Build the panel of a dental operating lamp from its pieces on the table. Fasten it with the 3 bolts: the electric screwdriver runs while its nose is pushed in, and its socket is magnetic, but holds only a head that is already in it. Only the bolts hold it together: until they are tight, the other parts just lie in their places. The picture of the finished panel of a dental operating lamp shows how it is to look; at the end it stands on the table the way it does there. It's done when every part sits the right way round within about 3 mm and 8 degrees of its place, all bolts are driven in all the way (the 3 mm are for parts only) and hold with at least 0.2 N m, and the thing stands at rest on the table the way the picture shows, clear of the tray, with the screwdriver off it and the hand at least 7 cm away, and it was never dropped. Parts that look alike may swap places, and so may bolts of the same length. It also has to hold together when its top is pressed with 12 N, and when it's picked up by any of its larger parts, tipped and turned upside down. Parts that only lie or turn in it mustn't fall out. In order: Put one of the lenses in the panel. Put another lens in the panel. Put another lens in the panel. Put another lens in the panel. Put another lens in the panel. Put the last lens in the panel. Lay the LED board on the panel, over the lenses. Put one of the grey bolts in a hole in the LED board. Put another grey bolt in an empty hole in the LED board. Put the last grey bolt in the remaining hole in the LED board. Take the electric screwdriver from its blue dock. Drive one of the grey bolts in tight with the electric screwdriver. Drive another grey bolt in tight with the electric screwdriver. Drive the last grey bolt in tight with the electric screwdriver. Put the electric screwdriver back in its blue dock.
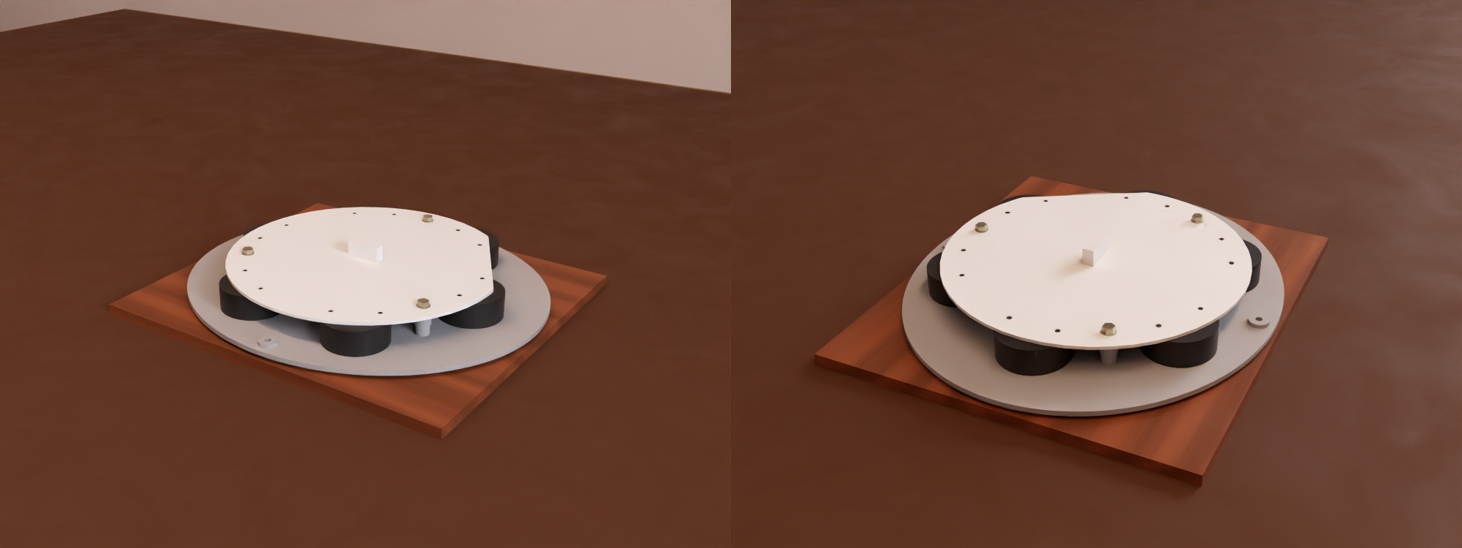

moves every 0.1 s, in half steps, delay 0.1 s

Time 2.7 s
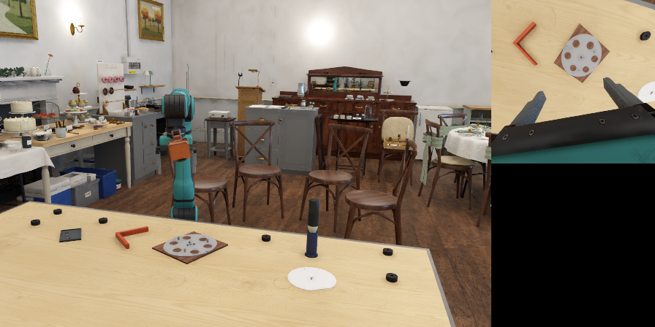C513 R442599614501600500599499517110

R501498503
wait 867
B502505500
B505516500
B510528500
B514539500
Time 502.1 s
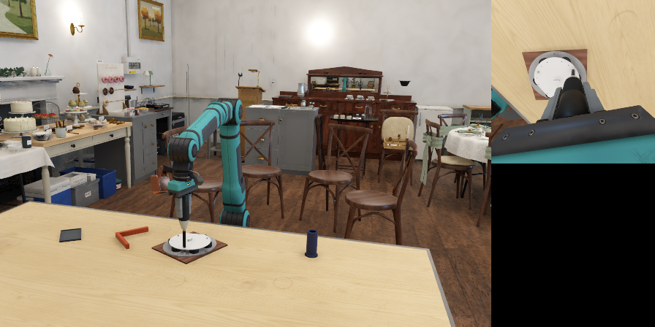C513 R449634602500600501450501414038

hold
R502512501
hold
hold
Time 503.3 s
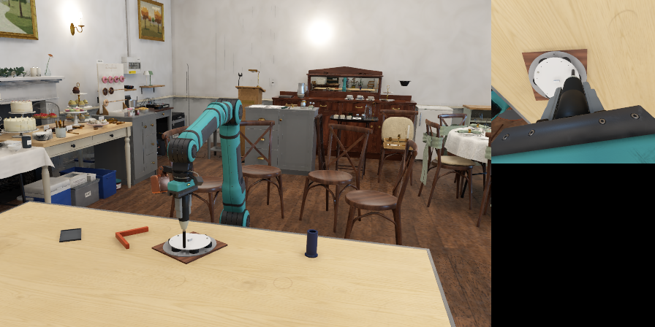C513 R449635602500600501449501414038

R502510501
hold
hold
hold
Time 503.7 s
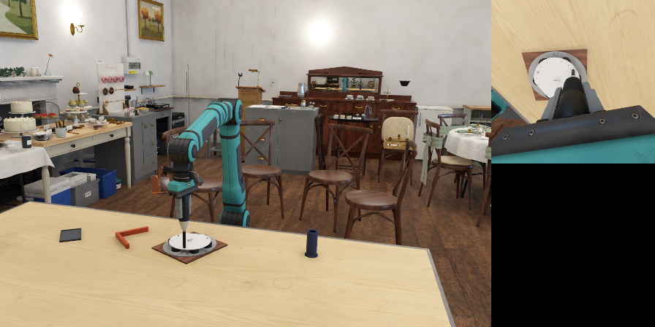C513 R449635602500600501449501414038

hold
hold
hold
hold
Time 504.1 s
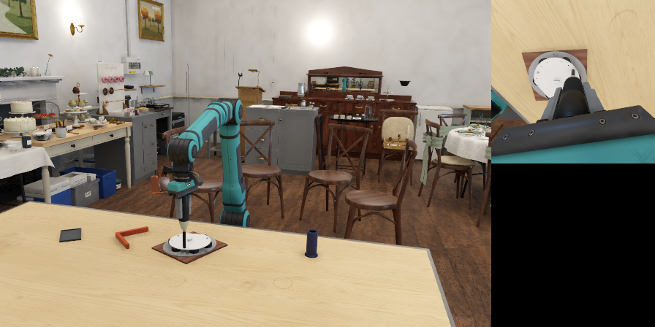C513 R449635602500600501449501414038

hold
hold
hold
hold
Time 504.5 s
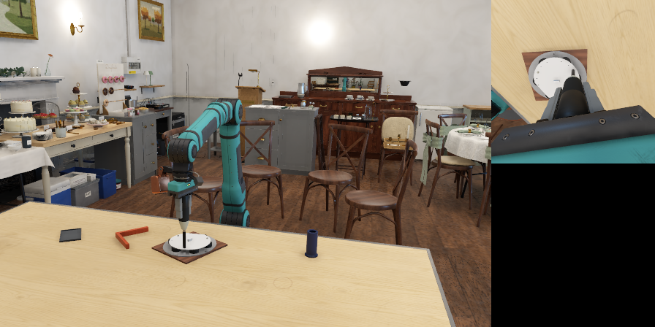C513 R449635602500600501449501414038

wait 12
R502502501
R501496503
R503492504
R503490504
R504492500499500502500
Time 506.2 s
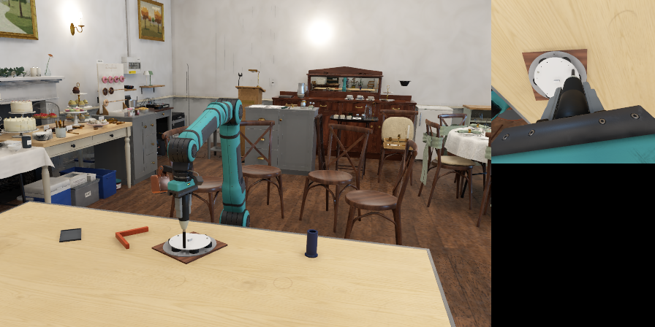C513 R449634603500600501449501414038

R508494498501500503500
R513496493505500507500
R518496492507500513500
R525496488508500518500
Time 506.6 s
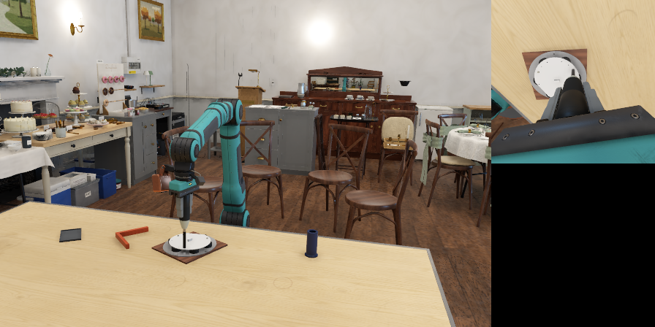C513 R450634602496600504449501414038

R530498487509500521500
R533498486511500522500
R534500484513500523500
R534502484513500523500
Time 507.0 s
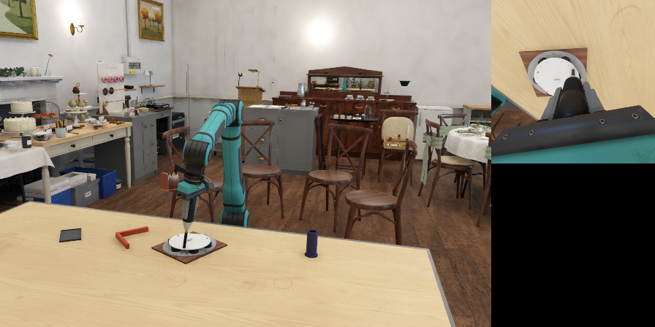C513 R454634599482598511449500414038

R531504485514500524500
R530504487515500522500
R526504489512500520500
R520502493510500515500
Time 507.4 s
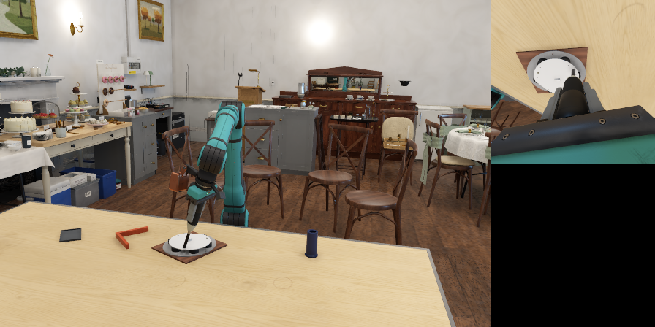C513 R458636597470594518450500414038

R514500496506500510500
R507498499504502505500
R504494502
hold
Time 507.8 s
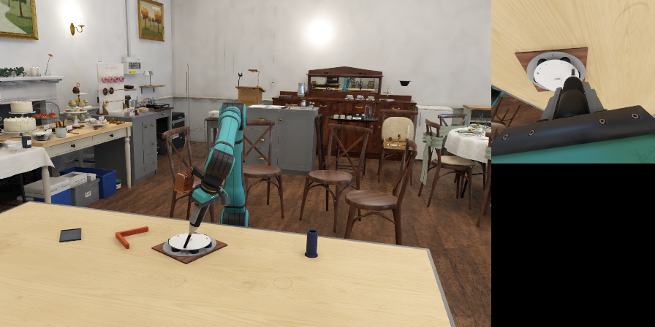C513 R460636596464591521449500414038

hold
hold
hold
R502496501
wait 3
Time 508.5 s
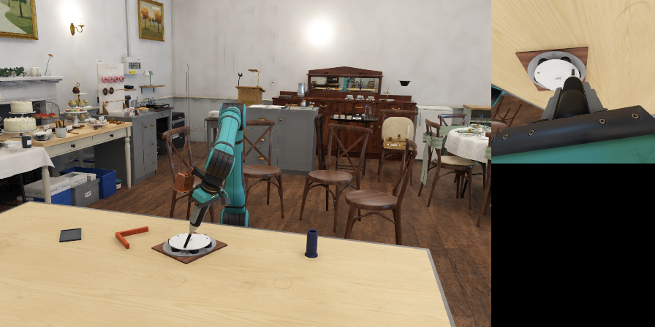C513 R460636596464591522449501414038

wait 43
R501490503
R501482503
R512470502
R530462503
R559456505498500499500
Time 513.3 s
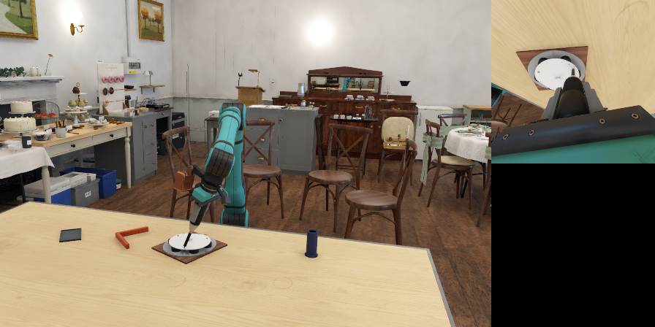C513 R461635596464591522449501414038

R587456506497500496500
R611458510495500493500
R626462511493500487500
R633464515491500484500
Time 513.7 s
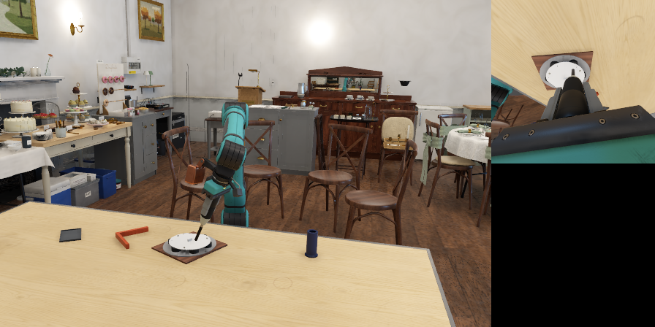C513 R475628597466592521449500414038

R636466517489500483500
R638468518490500481500
R639466516490500481500
R639466516488500480500
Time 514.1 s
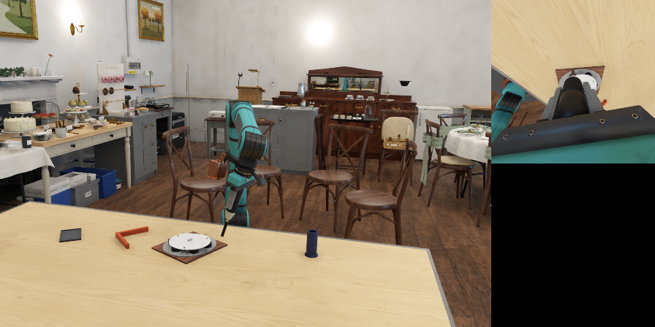C513 R497623599475596515449500414038

R639468516487500482500
R641470517487500482500
R641472517490500481500
R642472515490500481500
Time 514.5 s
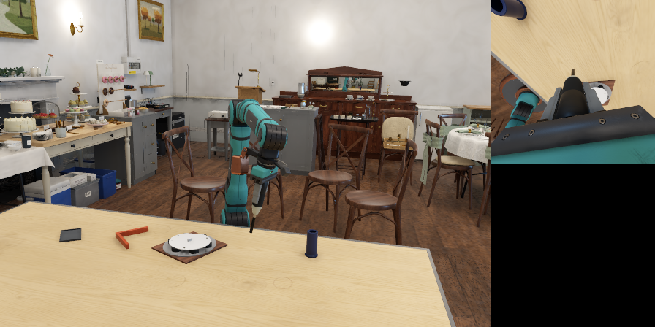C513 R517619601483598510449500414038

R641472517488498480500
R639474516488498480500
R639476516489500483500
R631482514491500486500
